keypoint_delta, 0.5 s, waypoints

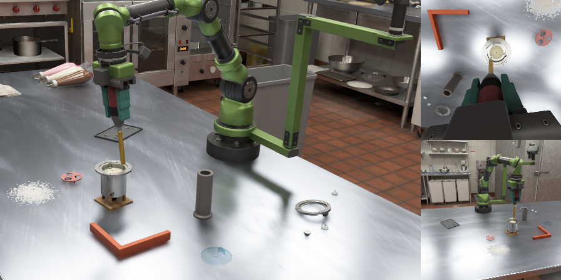R -194 418 1225, 10 100 0, -77 7 64, 36. Camera 657, 2 36 93, 100 -6 0

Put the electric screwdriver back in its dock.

R518491496490502509504500494
